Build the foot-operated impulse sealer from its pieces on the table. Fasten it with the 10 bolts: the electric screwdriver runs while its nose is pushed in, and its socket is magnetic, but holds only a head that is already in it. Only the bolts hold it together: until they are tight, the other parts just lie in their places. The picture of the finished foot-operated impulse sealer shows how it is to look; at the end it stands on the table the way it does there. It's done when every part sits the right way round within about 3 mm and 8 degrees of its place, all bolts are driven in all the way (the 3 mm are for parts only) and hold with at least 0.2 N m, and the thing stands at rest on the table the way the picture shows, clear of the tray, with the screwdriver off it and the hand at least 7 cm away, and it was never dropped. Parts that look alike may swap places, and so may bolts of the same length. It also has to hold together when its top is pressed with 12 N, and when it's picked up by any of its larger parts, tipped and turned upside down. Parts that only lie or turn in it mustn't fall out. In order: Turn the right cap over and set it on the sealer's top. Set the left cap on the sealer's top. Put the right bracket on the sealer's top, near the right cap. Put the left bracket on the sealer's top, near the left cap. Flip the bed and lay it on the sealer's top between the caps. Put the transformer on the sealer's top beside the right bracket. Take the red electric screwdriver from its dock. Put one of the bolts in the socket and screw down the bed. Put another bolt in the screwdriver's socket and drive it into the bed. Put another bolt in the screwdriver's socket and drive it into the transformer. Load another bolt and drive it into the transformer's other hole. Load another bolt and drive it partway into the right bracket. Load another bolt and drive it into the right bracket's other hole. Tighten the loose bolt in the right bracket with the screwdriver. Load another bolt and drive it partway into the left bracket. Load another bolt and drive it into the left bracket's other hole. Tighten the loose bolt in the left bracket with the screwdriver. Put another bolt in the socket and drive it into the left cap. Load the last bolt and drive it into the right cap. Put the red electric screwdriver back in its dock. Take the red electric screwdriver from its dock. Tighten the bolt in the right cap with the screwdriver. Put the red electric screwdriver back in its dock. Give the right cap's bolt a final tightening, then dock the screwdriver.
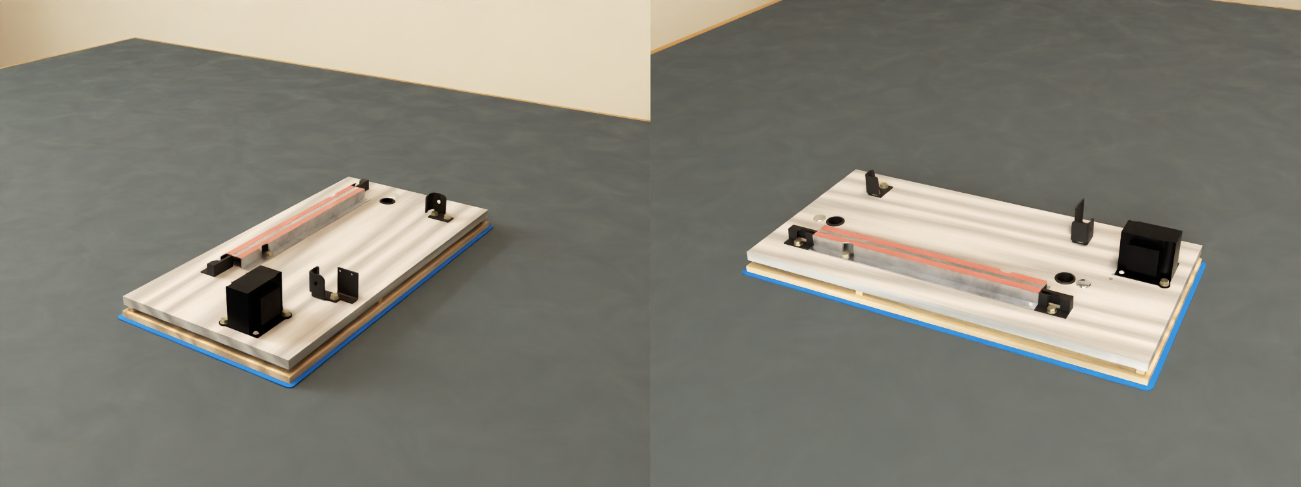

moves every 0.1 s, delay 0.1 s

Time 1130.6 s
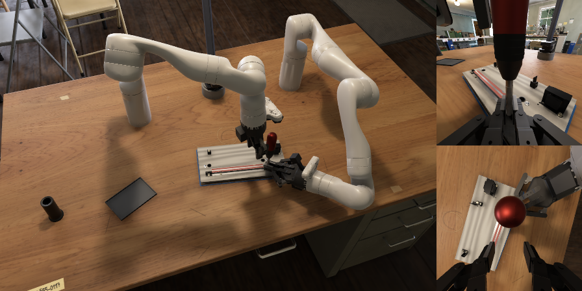C551 R528738440516599505546497411049e441641434 L543769449421523557559501581009e606698463

R496508497509500483500
R498509499509500482496
R499510499509500482500
R499510500509500482497
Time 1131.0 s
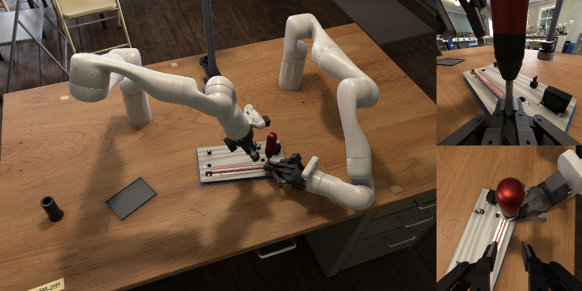C551 R527741439540590516545496411041e420650425 L543769449421523557559501581009e606698463

R500510500510500483500e457551480
R501510500510500483496
R502510500509500482500
R502510501509500482496
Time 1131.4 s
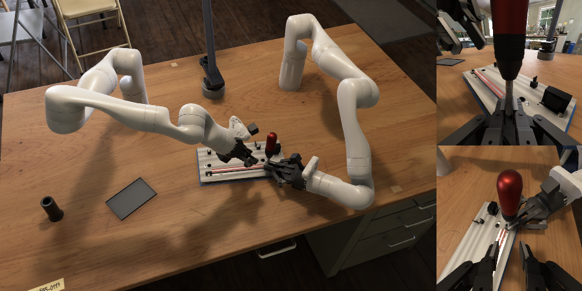C551 R527745439561575527544497410035e402670418 L543769449421523557559501581009e606698463

R502511501509501483500
R503511502509500483496
R504512502509500483500
R505512502509500483496
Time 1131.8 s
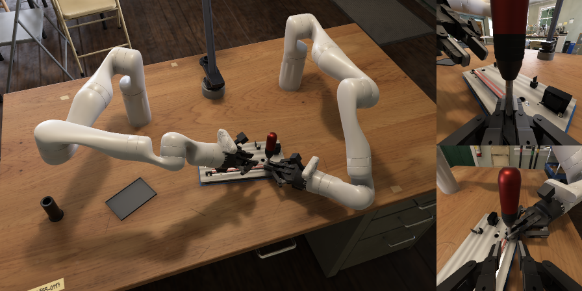C551 R528749440577553535543497410028e388699415 L543769449421523557559501581009e606698463

R505512502509500483500e487589516
R505513503509500483500
R506512503508500484500
R506510503507500486500
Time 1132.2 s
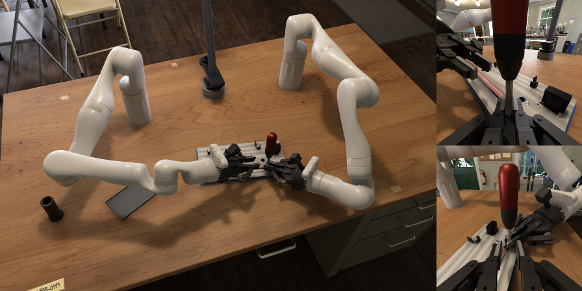C551 R530754440588527540542497409024e383735421 L543769449421523557559501581009e606698463

R504507502505501490500e502540518
R502504501504500493500e501521511
R501502500502500496500
hold
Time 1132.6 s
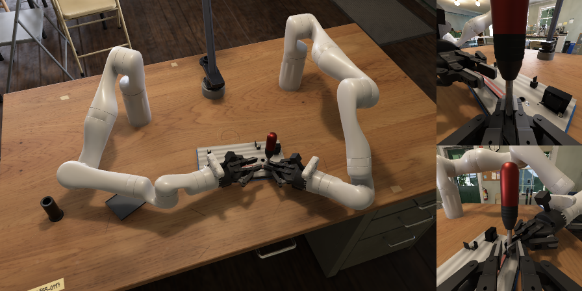C551 R532757441591509541541497409024e384754429 L543769449421523557559501581009e606698463

hold
R500500499
hold
hold
hold
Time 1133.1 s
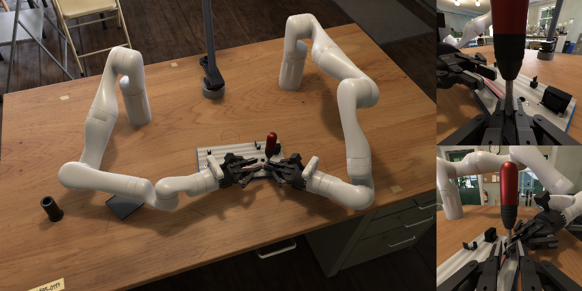C551 R532757441591508541541497409024e384756430 L543769449421523557559501581009e606698463

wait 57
R501500500500500500503
R502500501e500496497
R504500502500500500496
R506500504e503492494
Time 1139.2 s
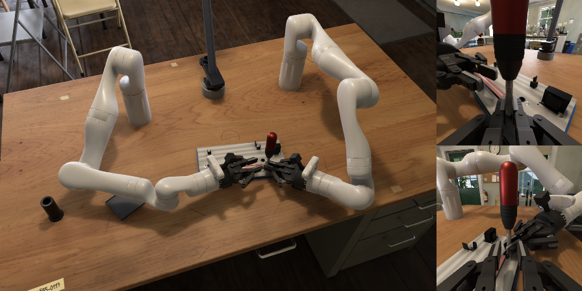C551 R533758441591508541541497409027e384755429 L543769449421523557559501581009e606698463

R509501506
R510501506e507493494
R509502506
R508501504
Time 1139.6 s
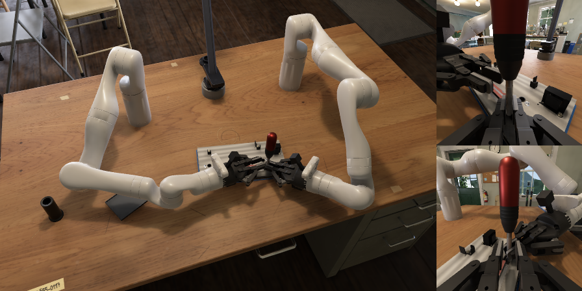C551 R536758443591508541542497409020e386752427 L543769449421523557559501581009e606698463

R508501504
R507500503
R505500502
R505501503
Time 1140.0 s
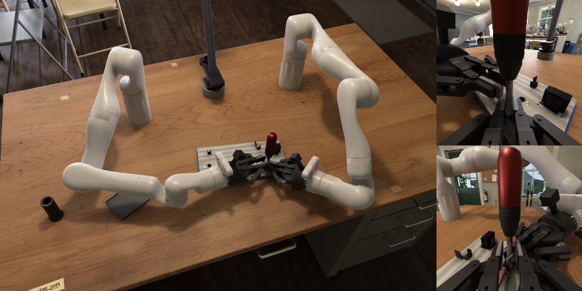C551 R539758445591508541542497409020e389752425 L543769449421523557559501581009e606698463

R505501503
R505500503
R504500501
R503500501
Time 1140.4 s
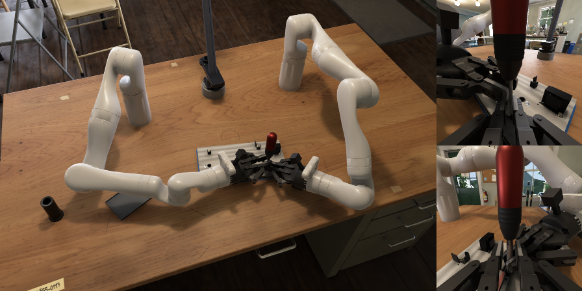C551 R542758446591508541542497409020e391752425 L543769449421523557559501581009e606698463

hold
R501500500
hold
hold
hold
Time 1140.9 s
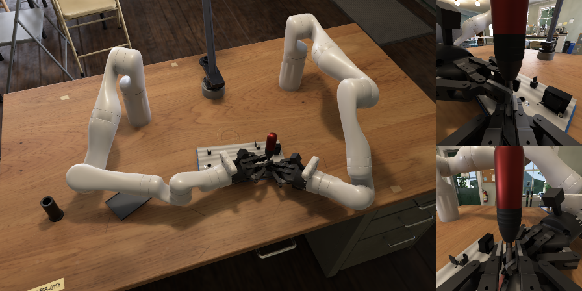C551 R543758446591508541541497409020e392752424 L543769449421523557559501581009e606698463

hold
hold
hold
R500500500500500500480
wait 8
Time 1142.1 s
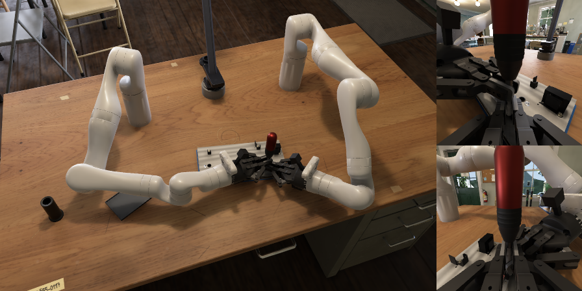C551 R543758446591508541541497409010e392752424 L543769449421523558559501581009e606698463

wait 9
R500500500500498500500 L500500500500498500500
R500500500500496500500 L500500500500496500500
R500500499500495500500 L500501500500495500500
R500500499500494500500 L500501501500494500500
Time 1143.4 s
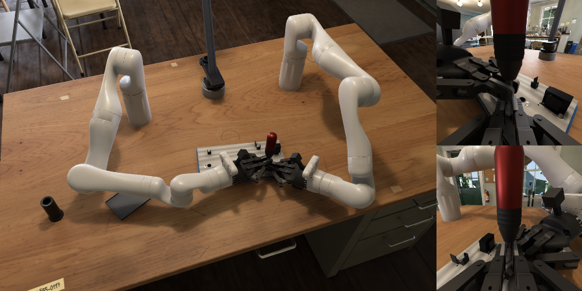C551 R543758446589508544544497410010e393752424 L543769449420523555557501582009e607696464

R500500499500492500500 L500500501500492500500
R501500500500492500500 L500500501500491500500
R501500500499492500500 L500500501500491500500
R501500499500491500500 L500500501500492500500
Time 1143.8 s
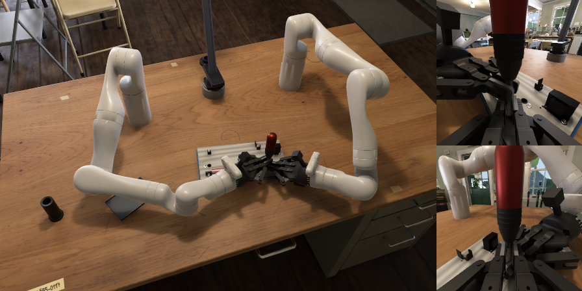C551 R543758446584508554554497416009e399751422 L542769449414522545546501589009e613690467

R500500499500491500500 L500500500501492499500
R500500499500491500500 L500500500501491499500
R501500500499491501500 L500500500500491500500
R501500500499491501500 L500500500500491500500
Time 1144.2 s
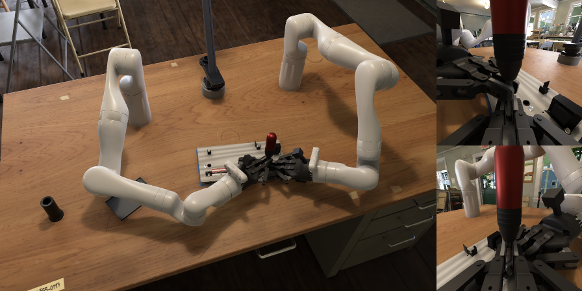C551 R543758446576507565565497424009e408749420 L542769450408523533534500594010e619684470

R501500500500491500500 L500500500500491500500
R501500500500491500500 L500500500500491500500
R501500500500491500500 L501500500500491500500
R501500499500492500500 L501500500500491499500
